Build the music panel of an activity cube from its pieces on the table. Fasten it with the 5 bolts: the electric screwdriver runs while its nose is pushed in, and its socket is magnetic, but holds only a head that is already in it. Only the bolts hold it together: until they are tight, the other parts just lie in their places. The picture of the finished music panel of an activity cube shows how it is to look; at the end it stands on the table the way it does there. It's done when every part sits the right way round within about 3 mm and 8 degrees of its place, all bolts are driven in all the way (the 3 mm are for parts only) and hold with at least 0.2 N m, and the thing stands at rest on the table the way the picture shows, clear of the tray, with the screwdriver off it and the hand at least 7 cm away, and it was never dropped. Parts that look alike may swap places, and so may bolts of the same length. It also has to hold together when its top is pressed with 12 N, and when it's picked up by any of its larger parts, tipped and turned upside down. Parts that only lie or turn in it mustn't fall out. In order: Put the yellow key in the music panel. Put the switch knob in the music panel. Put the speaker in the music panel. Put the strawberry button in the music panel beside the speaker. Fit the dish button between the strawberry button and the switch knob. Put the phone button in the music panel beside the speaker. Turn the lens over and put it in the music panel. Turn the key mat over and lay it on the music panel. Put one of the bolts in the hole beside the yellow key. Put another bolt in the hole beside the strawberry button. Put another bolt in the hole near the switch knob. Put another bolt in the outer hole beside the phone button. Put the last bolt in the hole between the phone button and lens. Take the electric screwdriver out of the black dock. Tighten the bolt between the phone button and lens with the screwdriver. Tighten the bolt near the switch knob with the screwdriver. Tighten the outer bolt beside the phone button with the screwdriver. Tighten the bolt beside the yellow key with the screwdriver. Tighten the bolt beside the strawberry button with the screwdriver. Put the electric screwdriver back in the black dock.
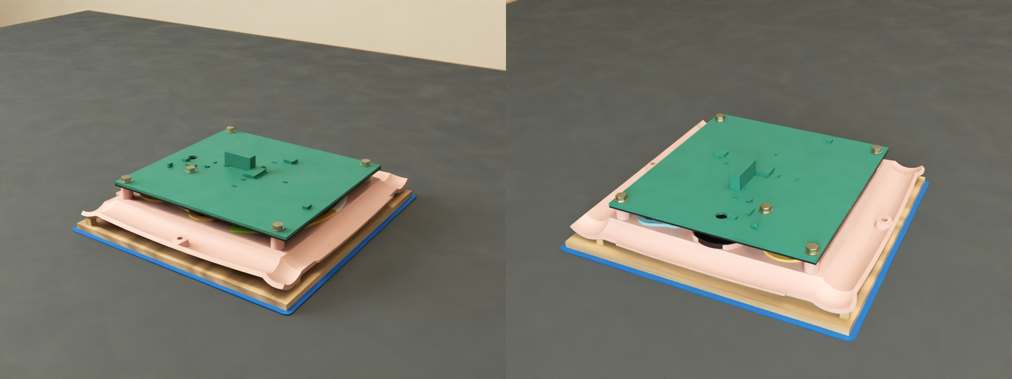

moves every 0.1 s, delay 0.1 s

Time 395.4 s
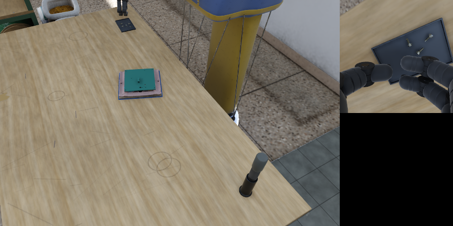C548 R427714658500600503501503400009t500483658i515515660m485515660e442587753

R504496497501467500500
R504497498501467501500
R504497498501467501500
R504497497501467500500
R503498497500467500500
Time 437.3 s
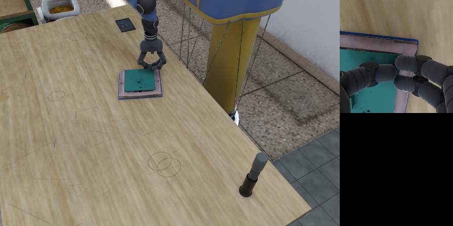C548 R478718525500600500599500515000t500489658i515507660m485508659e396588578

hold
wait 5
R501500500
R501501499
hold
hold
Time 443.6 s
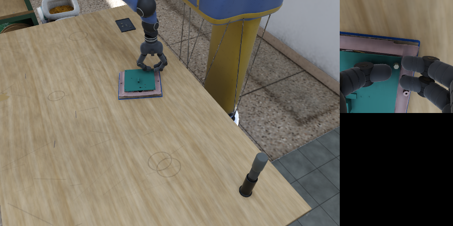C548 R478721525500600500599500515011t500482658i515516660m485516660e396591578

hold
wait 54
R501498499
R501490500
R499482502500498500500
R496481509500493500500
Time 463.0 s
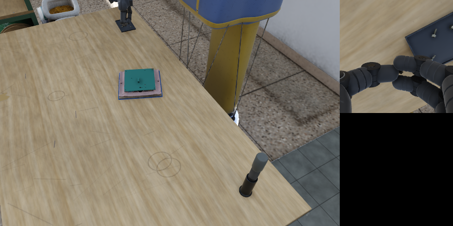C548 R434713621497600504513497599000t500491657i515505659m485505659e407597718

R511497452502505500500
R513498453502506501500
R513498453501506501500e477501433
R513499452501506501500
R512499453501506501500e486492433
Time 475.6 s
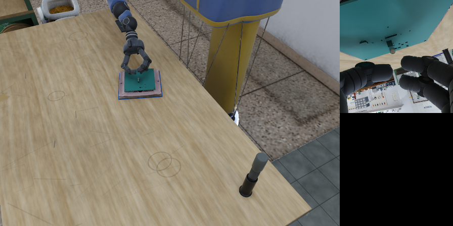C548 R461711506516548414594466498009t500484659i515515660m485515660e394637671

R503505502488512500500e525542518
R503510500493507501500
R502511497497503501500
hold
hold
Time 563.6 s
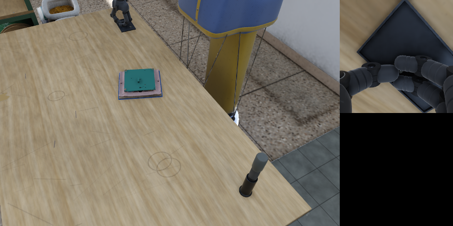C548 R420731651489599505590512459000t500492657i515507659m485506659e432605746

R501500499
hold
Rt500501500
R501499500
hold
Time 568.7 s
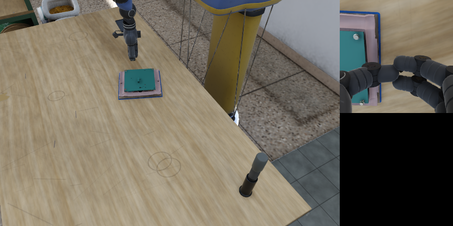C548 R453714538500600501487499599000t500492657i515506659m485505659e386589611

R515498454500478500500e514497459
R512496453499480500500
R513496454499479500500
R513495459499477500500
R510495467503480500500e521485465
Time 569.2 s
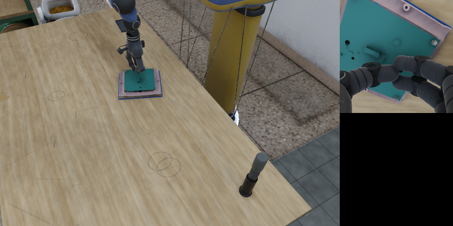C548 R460713512501600501446500584000t500492657i515506659m485505659e394587586

R506501482509487501500e528476460
R504507491513493501500t500502499e531480461
R503511496513498501500m500498499e531489468
R502508499509500501500e524492481
R501502499m500499500e513494495
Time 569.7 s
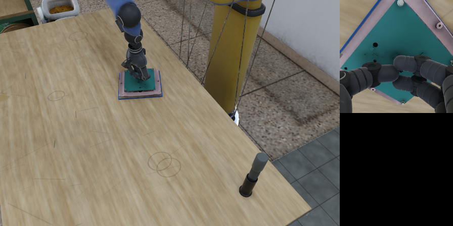C548 R463715502500598518429487569000t500492657i515506659m485505659e406579562

Re507497504
R501499501e504499506
Re503499506
Re502498505
Re502501504
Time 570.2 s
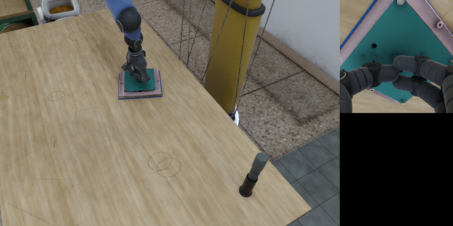C548 R463715502499598520429485569000t500492657i515506659m485505659e409577560

Re502499504
Re501499503
hold
hold
hold
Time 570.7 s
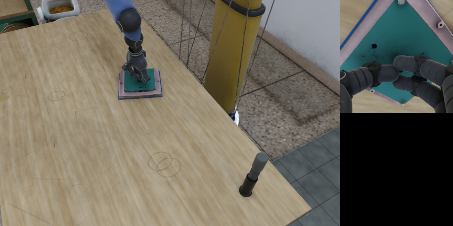C548 R463716502499598520429485569000t500492657i515506659m485505659e409578560

hold
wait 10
R501501500
R501505500
R501507501
R501506500
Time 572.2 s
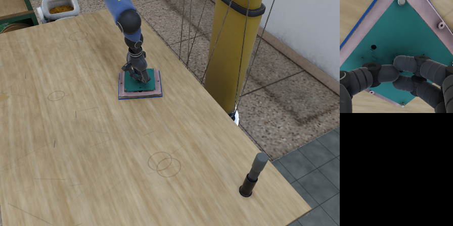C548 R463717502499598521429485569000t500492657i515506659m485505659e410578560

R501503500
R502501500
hold
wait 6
R501500499
R501501499
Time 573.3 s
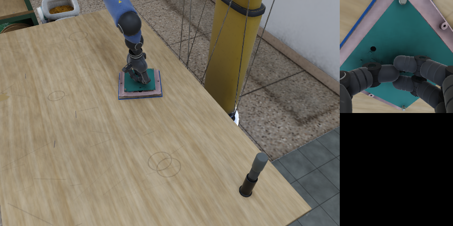C548 R463719502499598520429485569000t500492657i515506659m485505659e410580560

R501500500
R501499500
hold
hold
hold
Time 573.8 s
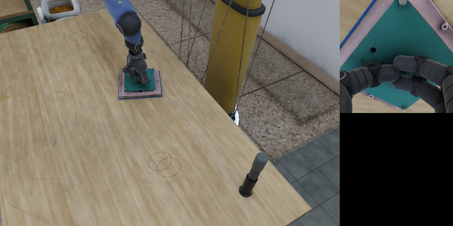C548 R463719502499598520429485569000t500492657i515506659m485505659e410580560

hold
hold
hold
hold
hold
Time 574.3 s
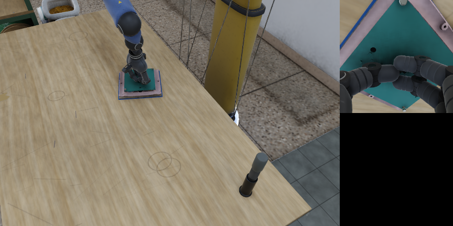C548 R463719502499598520429485569000t500492657i515506659m485505659e410580560

hold
Rt500499500i500502500m500501500
Rt500494501i500507501m500507500
Rt500491501i500510501m500510500
Rt500491501m500509501
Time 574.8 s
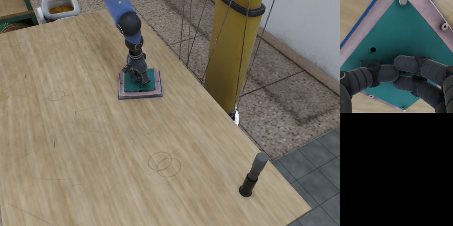C548 R463719502499598520429485569000t500491657i515508659m485507659e410580560

Rt500492502
Rt500495501
Rt500499500m500501500
R501499500t500501500
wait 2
R501497500
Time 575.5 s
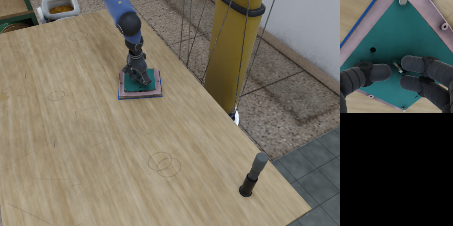C548 R463719502499598520429485569011t500482659i515516660m485516660e410580560

R502495500
R502492500
R501491500
hold
hold
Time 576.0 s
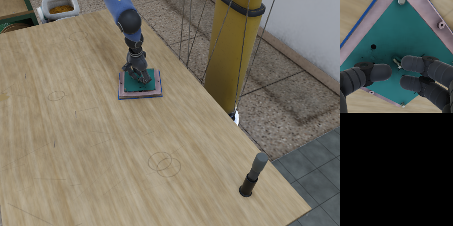C548 R463717502499598520429485569011t500482659i515516660m485516660e410578560

hold
hold
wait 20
R501497500501501500500t500501500
R501492501502504500500e500492497
R500489501503510499500e500485495
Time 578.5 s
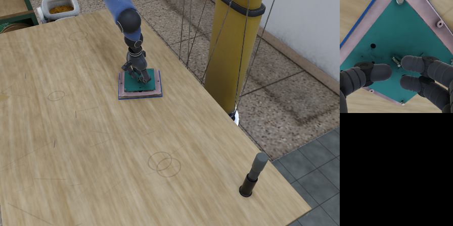C548 R463716502500598521430484570011t500482659i515516660m485516660e410578560

R499492500506519496500e499492499
R499497500508526493500e498496502
R498499500508529492500e494503509
R497498500507530491500
R498498502506530490500
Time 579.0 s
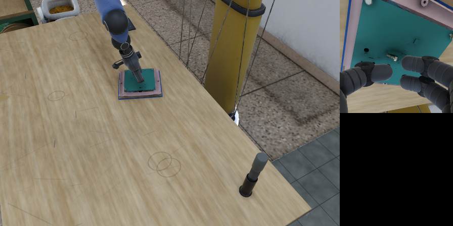C548 R462713503520594529464480591010t500483659i515516660m485516660e408574561

R497498503505530490500
R498498503504530489500
R499498504503531488500
R499499504501531488500
R499499503499530489500
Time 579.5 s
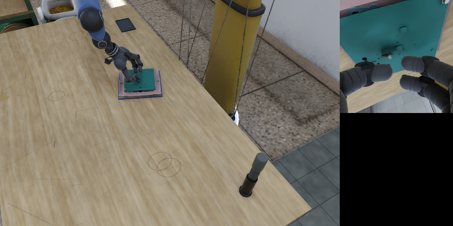C548 R462712504552584514515474595010t500483659i515516660m485516660e399588584

R499499504498530489500
R499499505497531488500m500499500
R500499504495531488500
R501499504494530489500e509537580
R502500504493531490500
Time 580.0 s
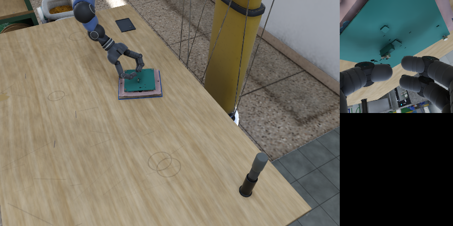C548 R461711505566571476560470574010t500483659i515516660m485515660e396608624

R503500503492531491500
R503501503491530492500
R502500502490530493500e529529569
R503500502489529494500
R503500502489528496500
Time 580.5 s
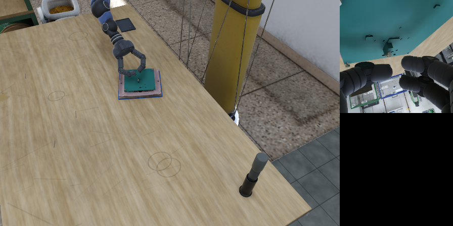C548 R461711506553557437585466541010t500483659i515516660m485515660e407626663

R504500502489527497500e540531548
R504500501489527498500
R504501501490526499500
R504501501491523499500
R503504500493516500500
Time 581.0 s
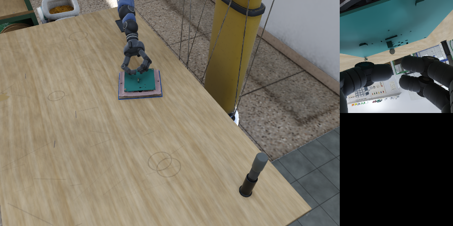C548 R461711506514539409593464499010t500483659i515516660m485515660e428642686

R502509498
R502509497
hold
hold
R502499500
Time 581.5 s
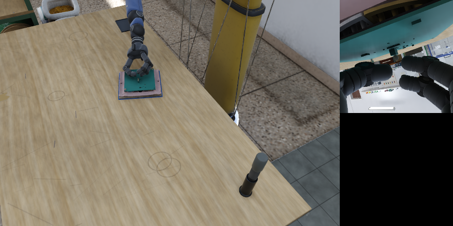C548 R460714506505535407593464491010t500483659i515516660m485515660e437649688

hold
hold
hold
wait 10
R502499499
R502501496
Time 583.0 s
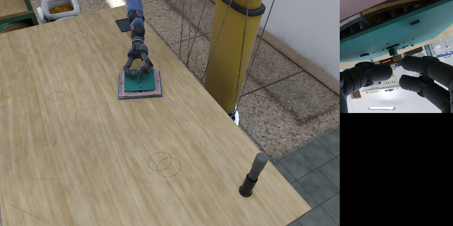C548 R461714506505535407593464491010t500483659i515516660m485515660e437649688

R502504493
R502504493501501501500
R502503494
R502501495500500500500
R501500496
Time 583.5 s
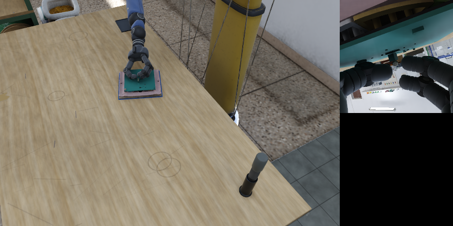C548 R461717502504536407593465490010t500483659i515516660m485515660e438651685

R501500498
hold
hold
R501499499
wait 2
R501499500
hold
R500499501
hold
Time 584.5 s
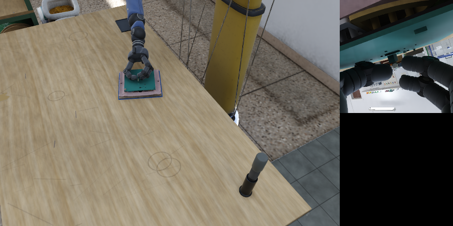C548 R461717502504536407593465491010t500483659i515516660m485515660e438652684

hold
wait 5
Rt500504500i500496500m500496500
Rt500505500i500495500m500495500
Rt500505500i500495500m500495500
Rt500504500i500495500m500495500
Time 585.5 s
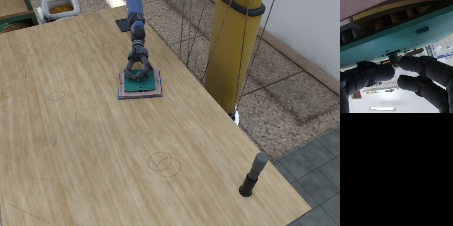C548 R461717502504536407593465491002t500487659i515512660m485512660e438652684

Rt500504500i500495500m500496500
Rt500500499i500499500m500499500
Rt500500499i500500499m500500499
hold
Rt500502499i500498499m500499499
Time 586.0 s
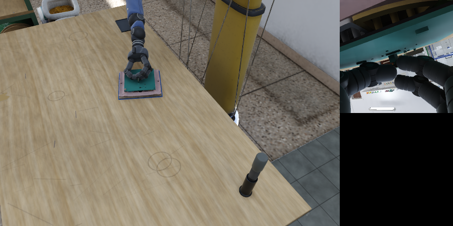C548 R461717502504536407593465491000t500489658i515510660m485508660e438652684

hold
hold
hold
hold
hold
Rt500501500
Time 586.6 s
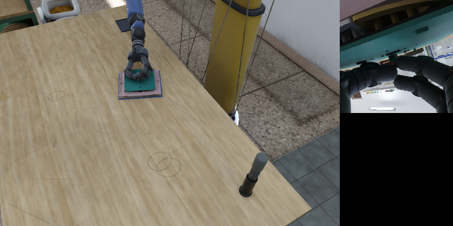C548 R461717502504536407593465491000t500490658i515509660m485507659e438652684

R501498500m500500501
R501496500
R502494500
R502493500
R502493500
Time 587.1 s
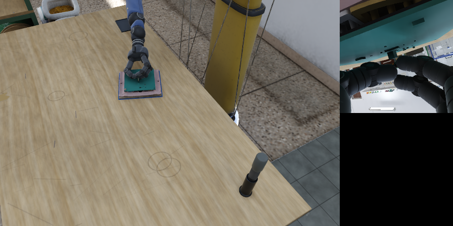C548 R461716502504536407593465491000t500490659i515509660m485508660e438651685

R501494500
Ri500499500
hold
hold
hold
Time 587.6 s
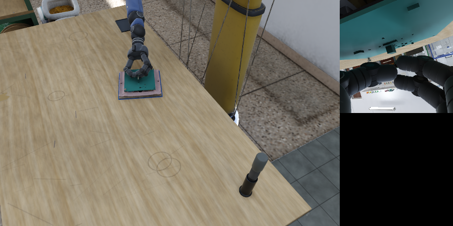C548 R461714502504536407593465491000t500490659i515509660m485508660e437651685

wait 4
R502499499502500501500
R503498498503499501500e492495496
R504497497505498500500
R504497497508498500500
R503497497509498501500
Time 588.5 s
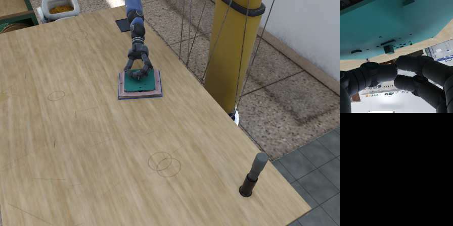C548 R462713502505540408593466490000t500490659i515509660m485508660e435649684

R504498497509498501500
R504497496509498501500
R504497497510497501500
R503498497510497501500
R504498497509498501500
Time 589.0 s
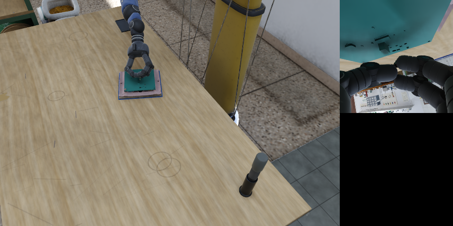C548 R463713500508555417594469488000t500490659i515509660m485508660e428646677

R505498496509498501500
R505497496510497501500
R505497497510497501500
R504497496510497501500
R504498496510497501500
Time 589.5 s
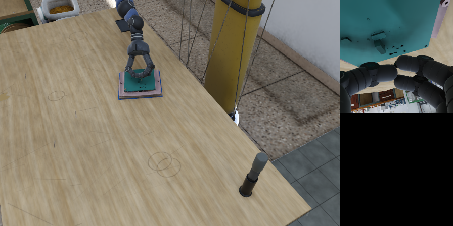C548 R465713499510567426595472488000t500490659i515509660m485508660e421642667

R504498496510498501500
R505498496510498502500
R505498497510497502500
R504498497510497502500e487488467
R504499497510498501500
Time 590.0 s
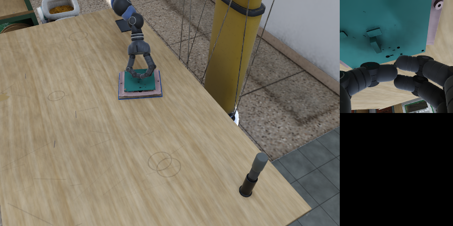C548 R467712498511580441597478487000t500490659i515509660m485508660e415638651

R505499496510499501500
R505498495509501502500
R505499495508507502500
R506500496508512501500
R507499496508514500500
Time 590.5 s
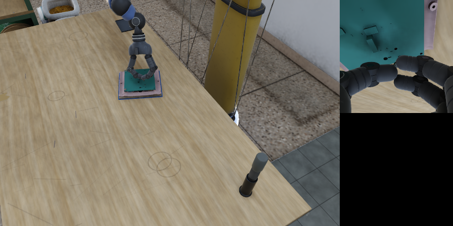C548 R469712496507588454597483481000t500490659i515509660m485507660e411635634

R507499496508515500500
R506500495508516500500e504498461
R506500494508516500500e500489455
R507500494508516500500e496481451
R507501495508517499500e496476450
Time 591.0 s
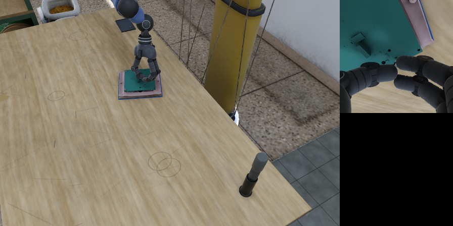C548 R471713494496594466587486453000t500490659i515509660m485507660e413634615

R507501495508517499500e497474452
R507500495508517498500e499474455
R507500496508517497500e500475459
R506501496508516497500e500475463
R506500495507516496500e501476467
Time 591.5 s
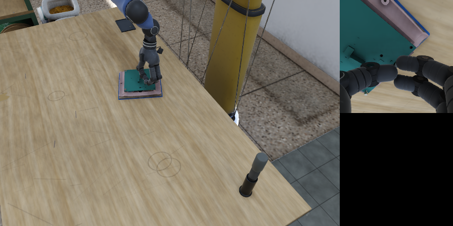C548 R474714492491598481567492426000t500490659i515509660m485507660e412621590

R506499494507516496500e501477470
R506500495507516495500e501479474
R506501496506516495500e501481479
R506501496505516495500e500481482
R506501497504514495500e500483486
